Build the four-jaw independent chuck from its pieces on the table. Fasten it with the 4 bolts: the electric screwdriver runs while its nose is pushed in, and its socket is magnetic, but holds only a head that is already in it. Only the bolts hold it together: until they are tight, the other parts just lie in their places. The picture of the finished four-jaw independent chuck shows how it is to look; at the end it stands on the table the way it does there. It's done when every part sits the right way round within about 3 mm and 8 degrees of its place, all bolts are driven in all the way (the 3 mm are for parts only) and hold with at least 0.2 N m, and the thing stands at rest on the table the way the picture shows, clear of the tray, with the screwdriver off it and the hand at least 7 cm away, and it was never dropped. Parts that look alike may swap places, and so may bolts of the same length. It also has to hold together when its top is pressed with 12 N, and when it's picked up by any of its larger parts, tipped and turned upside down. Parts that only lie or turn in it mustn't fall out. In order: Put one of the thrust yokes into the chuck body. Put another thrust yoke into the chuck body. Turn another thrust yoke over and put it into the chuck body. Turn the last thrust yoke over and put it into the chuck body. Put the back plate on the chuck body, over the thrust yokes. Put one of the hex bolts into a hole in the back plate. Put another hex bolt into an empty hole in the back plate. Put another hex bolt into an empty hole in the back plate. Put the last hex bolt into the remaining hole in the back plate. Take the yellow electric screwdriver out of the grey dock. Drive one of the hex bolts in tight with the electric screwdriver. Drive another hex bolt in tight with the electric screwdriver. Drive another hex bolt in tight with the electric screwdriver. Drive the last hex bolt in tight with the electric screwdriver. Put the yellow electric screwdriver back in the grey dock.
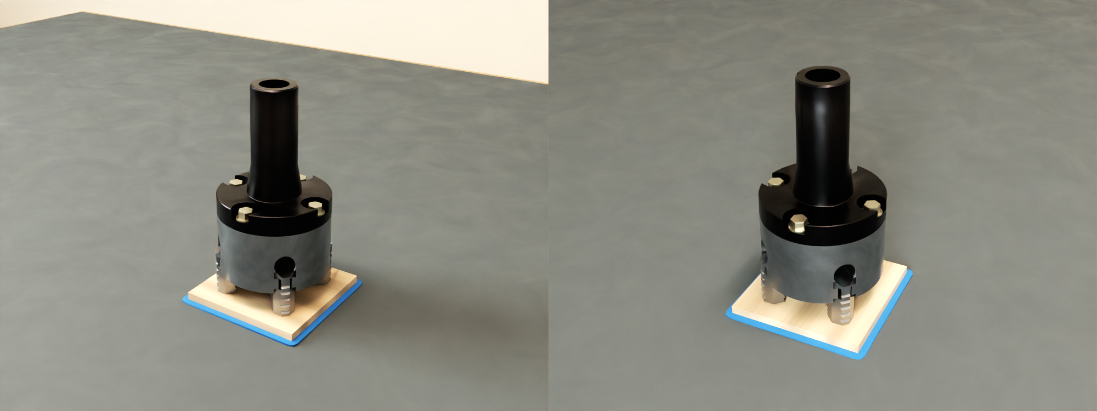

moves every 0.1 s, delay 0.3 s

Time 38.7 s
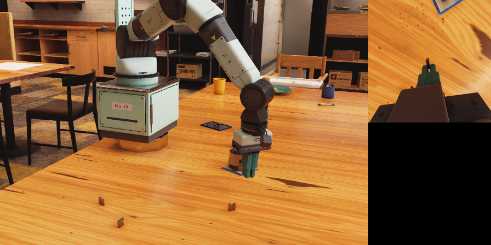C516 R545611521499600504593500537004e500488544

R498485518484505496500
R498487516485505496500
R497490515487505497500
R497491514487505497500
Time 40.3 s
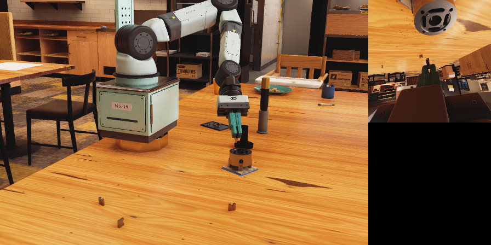C516 R540594550506562421600500508004e532512665

R494510515485505501500
R495512514486504500500
R496513511489503500500
R496512507493503500500
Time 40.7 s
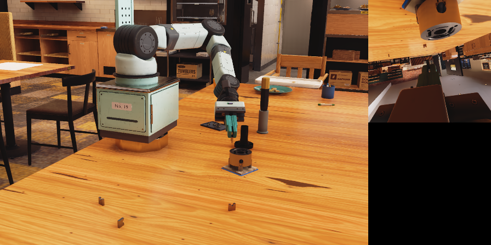C516 R537596557500540408600500500004e519537682

R498510503
R499507501499500501500
R499504500
R500501500500500500500
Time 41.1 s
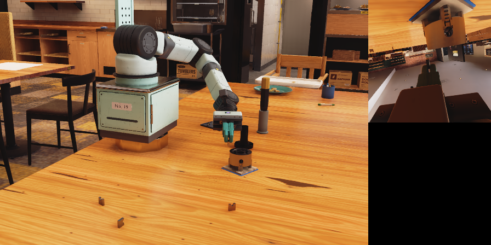C516 R535602561496526404600500495004e512550686

hold
hold
hold
hold
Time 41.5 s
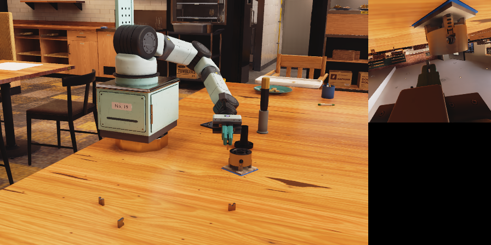C516 R535603561495526404600500495004e511551686

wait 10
R501501500500500499500
R503502500500500497500
R505502500499500494500
R507503500499500491500
R509505499499500489500
R508504499500500490500
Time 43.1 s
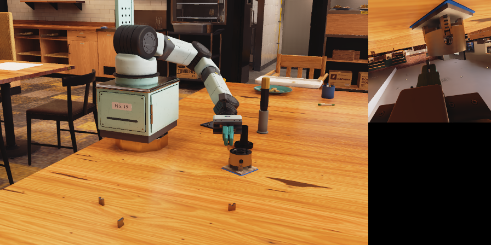C516 R536604561496526403600495495004e511552686

R507503500500500493500
R505503500
R503504500
hold
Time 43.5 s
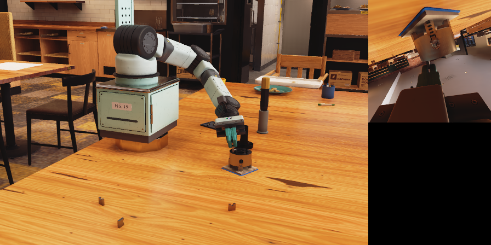C516 R539605561499525403598482494004e510555686

R500501500
R499501500
hold
R498502500
hold
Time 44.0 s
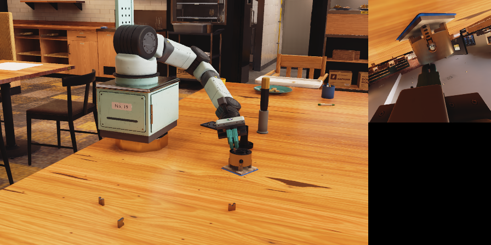C516 R540606561500525403598481495004e510556685

hold
R499500500500501501500
R500500500500501506500
R501500500501500511500
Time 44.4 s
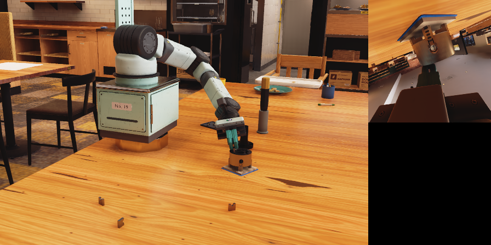C516 R539606561500525403598481495004e510556685

R502500499501500513500e508494496
R503500499501500512500
R502500499500500507500
hold
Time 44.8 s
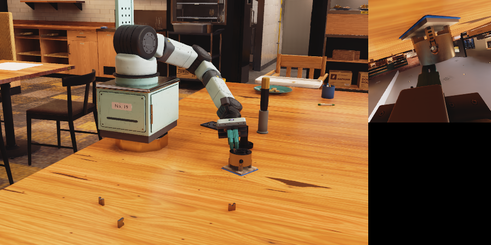C516 R540606561497526403600494495004e512554684

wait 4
R500501500
R499503500
R500504500
R500503500500500500515
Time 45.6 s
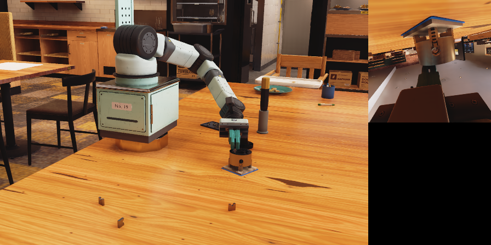C516 R541606561495526403600500495004e513554683

R500502500500501500513
hold
hold
R500498500
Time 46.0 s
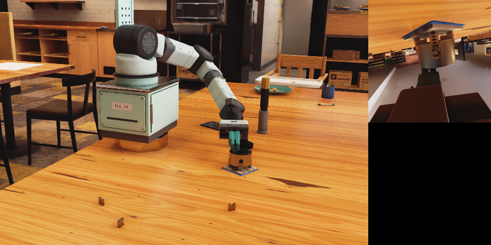C516 R541608561495525403600500495004e513555683

R500495500
R499493500
R494495500
R491498501
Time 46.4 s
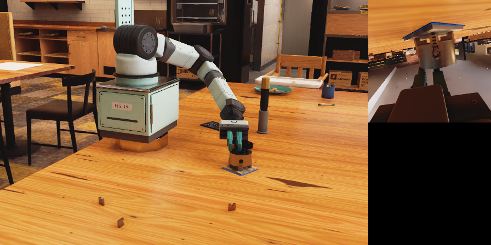C516 R541607561494525403600500494017e514554683

R494503501
R498506500
R499507500
R500506500
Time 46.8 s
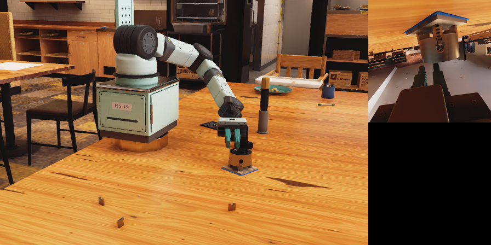C516 R538606561495525403600500494017e513554684

hold
hold
R500498500
R501495501500500500505
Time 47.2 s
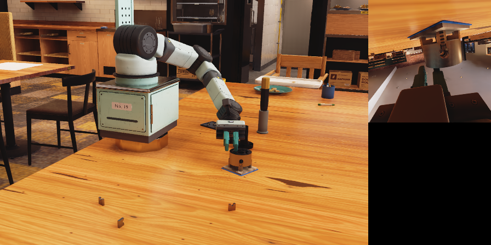C516 R538608561495525403600500494017e512555684

R502490503
R503487506500500500513
R506485508
R507485508500499500504
